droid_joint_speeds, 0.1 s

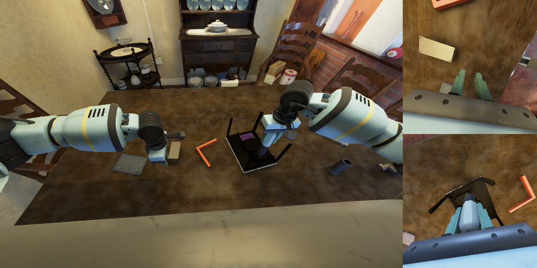R joints 83 55 -66 108 -103 97 -131, 456 -297 198, 0 0 -100, 0 100 0, 33. L joints 99 34 -100 108 79 -78 166, 427 128 134, 0 0 -100, -100 0 0, 24. Torso joints 474. Base. Camera 143 -5 630, 64 -4 -76, -6 -100 0

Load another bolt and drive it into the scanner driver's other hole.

[0.00, 0.00, 0.00, 0.00, 0.00, 0.00, 0.00, 0.80, 0.00, 0.00, 0.00, 0.00, 0.00, 0.00, 0.00, 0.78, 0.000, 0.000, 0.000, 0.00]
